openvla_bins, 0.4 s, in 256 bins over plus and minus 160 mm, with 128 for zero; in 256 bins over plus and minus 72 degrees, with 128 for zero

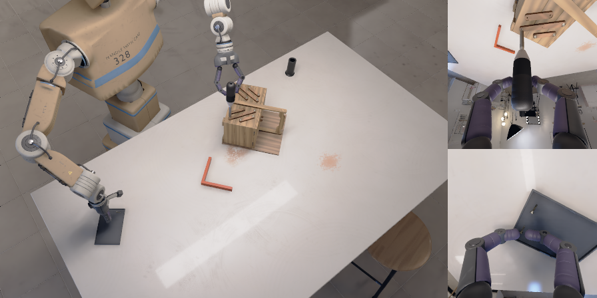R -461 248 1462, -5 45 89, 39 83 -39, 7, tips 0 -12 130, 0 12 130. L 26 -220 1392, 14 92 36, 96 -21 17, 28, tips 0 22 145, 0 -23 146. Base. Camera 2135, 0 -55 -84

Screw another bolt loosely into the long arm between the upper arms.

128 128 128 128 128 128 16 128 128 128 128 128 128 128 127 127 128 128 128 26 128 128 128 128 128 128 128 128 128
